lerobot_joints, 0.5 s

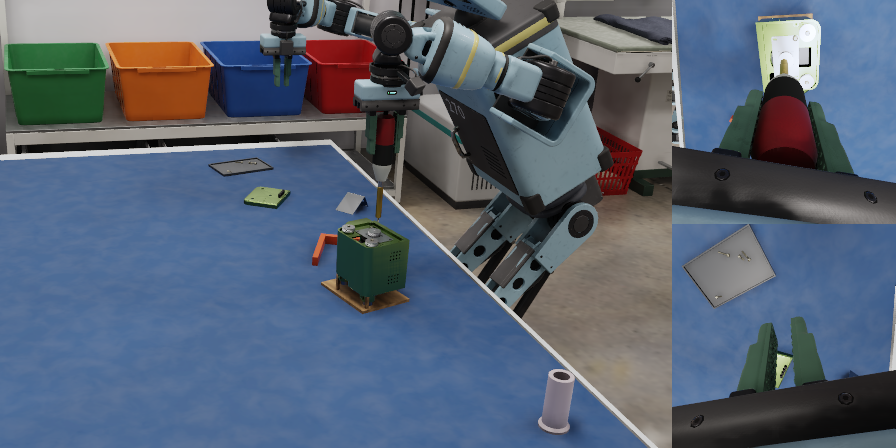R joints 128 55 -81 104 -82 104 -40, 497 -301 241, 0 -1 -100, -100 1 0, 14. L joints 148 62 -100 77 -80 108 -75, 523 483 307, 0 0 -100, 100 -1 0, 37. Torso joints 365. Base. Camera 1150 2005 807, -31 -87 -37, -95 32 5
{"right_j1.pos": 128.0, "right_j2.pos": 55.1, "right_j3.pos": -80.8, "right_j4.pos": 103.6, "right_j5.pos": -81.6, "right_j6.pos": 104.2, "right_j7.pos": -39.5, "right_grip.pos": 13, "left_j1.pos": 148.3, "left_j2.pos": 62.2, "left_j3.pos": -99.9, "left_j4.pos": 77.3, "left_j5.pos": -80.4, "left_j6.pos": 107.8, "left_j7.pos": -75.2, "left_grip.pos": 34, "t1.pos": 365.3, "forward.pos": 0.0, "left.pos": 0.0, "turn_left.pos": 0.0}

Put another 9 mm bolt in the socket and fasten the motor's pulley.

{"right_j1.pos": 128.0, "right_j2.pos": 55.2, "right_j3.pos": -80.8, "right_j4.pos": 103.7, "right_j5.pos": -81.6, "right_j6.pos": 104.2, "right_j7.pos": -39.5, "right_grip.pos": 13, "left_j1.pos": 147.0, "left_j2.pos": 62.3, "left_j3.pos": -99.9, "left_j4.pos": 78.2, "left_j5.pos": -80.5, "left_j6.pos": 106.5, "left_j7.pos": -74.6, "left_grip.pos": 0, "t1.pos": 365.4, "forward.pos": 0.0, "left.pos": 0.0, "turn_left.pos": 0.0}
